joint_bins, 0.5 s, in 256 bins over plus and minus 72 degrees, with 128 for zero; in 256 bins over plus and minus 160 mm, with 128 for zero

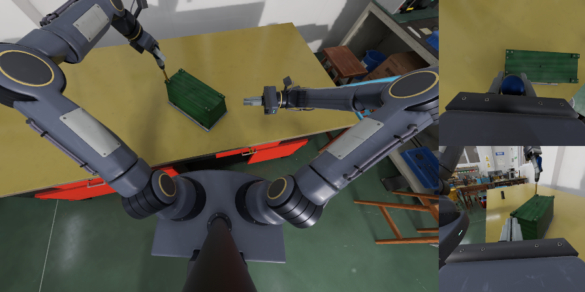R joints 30 41 18 103 52 69 43, 452 -90 970, 0 99 -15, 100 0 0, 2. L joints 25 34 30 66 -21 65 -38, 619 288 1044, 35 -26 -90, -62 -79 -1, 36. Torso joints 480. Base. Camera 32 3 1469, 39 2 -92, 5 -100 0

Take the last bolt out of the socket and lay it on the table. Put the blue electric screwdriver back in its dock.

128 128 128 128 128 128 128 0 128 129 128 128 128 127 128 0 128 128 128 128
